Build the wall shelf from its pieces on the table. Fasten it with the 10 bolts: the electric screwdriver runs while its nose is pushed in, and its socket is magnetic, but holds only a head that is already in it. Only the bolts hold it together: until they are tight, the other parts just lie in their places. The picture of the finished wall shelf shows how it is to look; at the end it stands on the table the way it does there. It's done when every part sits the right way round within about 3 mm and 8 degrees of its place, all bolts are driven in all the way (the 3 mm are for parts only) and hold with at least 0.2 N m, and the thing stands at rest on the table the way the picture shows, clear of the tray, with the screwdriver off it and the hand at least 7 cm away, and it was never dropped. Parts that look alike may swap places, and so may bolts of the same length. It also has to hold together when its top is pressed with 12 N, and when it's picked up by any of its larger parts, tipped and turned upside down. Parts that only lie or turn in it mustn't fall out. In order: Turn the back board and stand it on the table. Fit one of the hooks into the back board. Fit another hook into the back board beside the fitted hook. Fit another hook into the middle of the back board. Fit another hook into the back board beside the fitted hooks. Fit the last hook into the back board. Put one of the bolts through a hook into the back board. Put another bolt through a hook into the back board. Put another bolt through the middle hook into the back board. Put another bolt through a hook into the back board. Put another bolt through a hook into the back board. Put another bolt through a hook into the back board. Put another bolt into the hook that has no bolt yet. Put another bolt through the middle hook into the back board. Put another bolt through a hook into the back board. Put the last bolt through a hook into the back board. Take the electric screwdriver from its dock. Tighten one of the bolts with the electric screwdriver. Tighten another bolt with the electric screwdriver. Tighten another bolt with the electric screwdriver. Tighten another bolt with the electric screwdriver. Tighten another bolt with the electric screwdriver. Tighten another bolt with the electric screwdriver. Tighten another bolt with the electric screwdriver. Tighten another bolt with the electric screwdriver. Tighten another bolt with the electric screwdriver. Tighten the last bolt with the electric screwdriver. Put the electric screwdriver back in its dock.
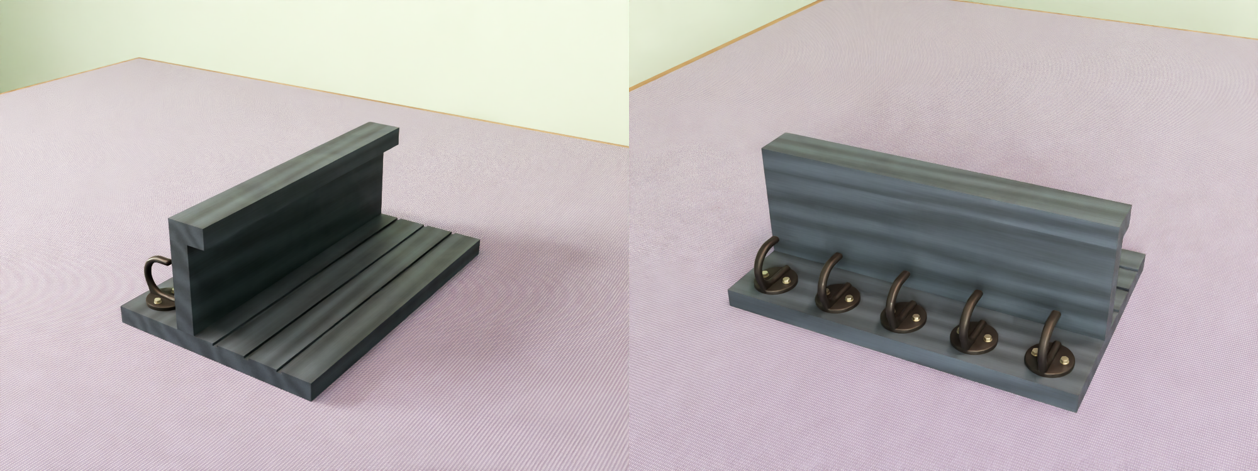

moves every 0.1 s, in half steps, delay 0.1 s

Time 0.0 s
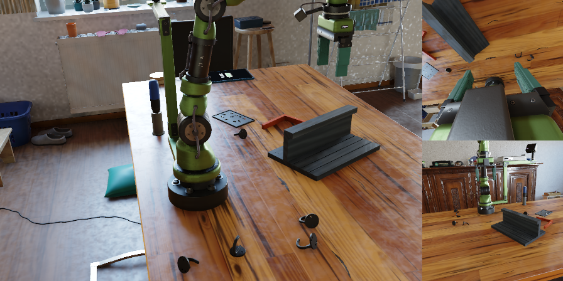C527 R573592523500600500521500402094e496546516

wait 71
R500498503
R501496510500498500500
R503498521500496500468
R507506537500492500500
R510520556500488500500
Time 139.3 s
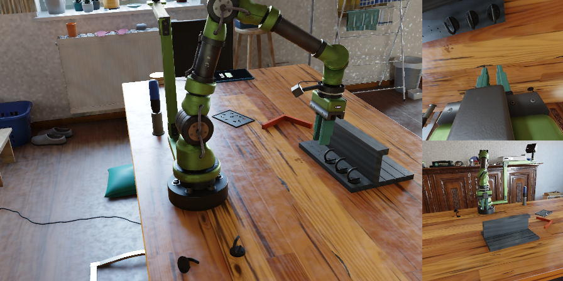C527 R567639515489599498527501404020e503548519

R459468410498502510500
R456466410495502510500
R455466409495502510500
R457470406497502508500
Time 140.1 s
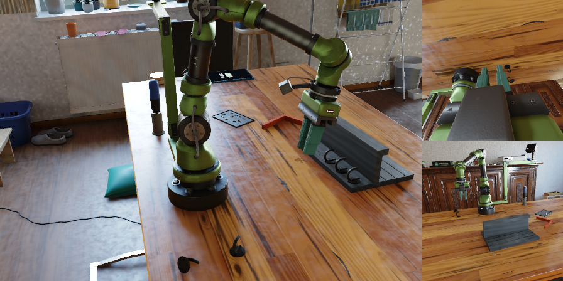C527 R548625476477597496523501403020e496546512

R456480407497502508500
R456482410497504508500
R459488413497502508500
R461492416497502508500
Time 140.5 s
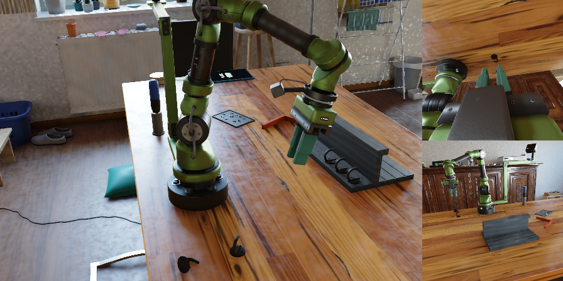C527 R539621456471596495522501402020e499547509

R468500432497500508500
R474506451497500506500
R487506474
hold
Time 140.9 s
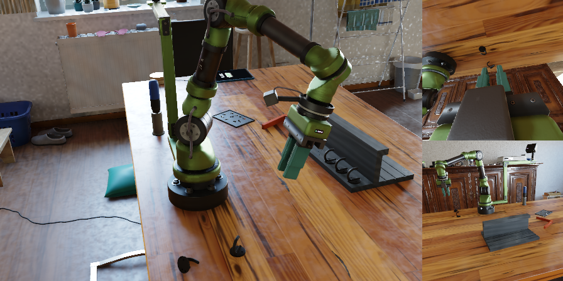C527 R532621441466594493521501402020e505549505

R500500500
hold
hold
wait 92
R493496501503494497500
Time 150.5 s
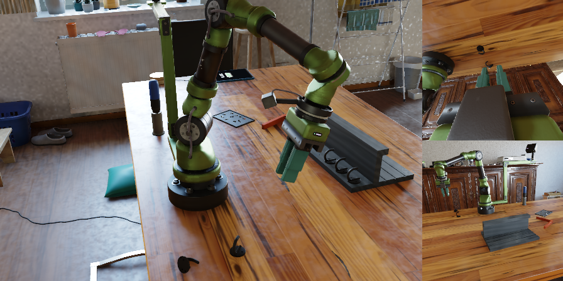C527 R531621440466594493521500402020e506549505

R483496505506486495504
R468508510512472492500
R454522515516460488500
R441540521518446484500
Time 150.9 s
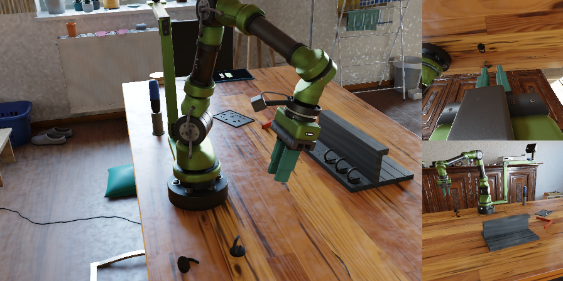C527 R526622442471596494536505407020e501548506

R435556524518436481500
R438570527515432478500
R442574526514434477500
R454574521509442481500
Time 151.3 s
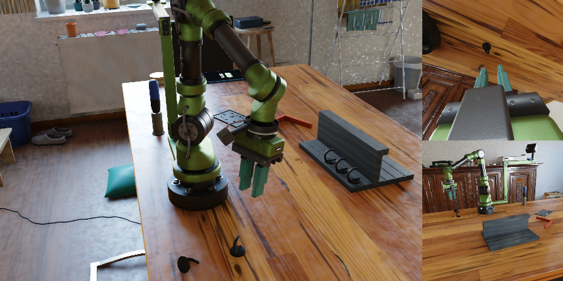C527 R513635447488599497575507434024e486545509

R467568514505454485500
R480554508505468490500
R491538502503482494500
R497520500
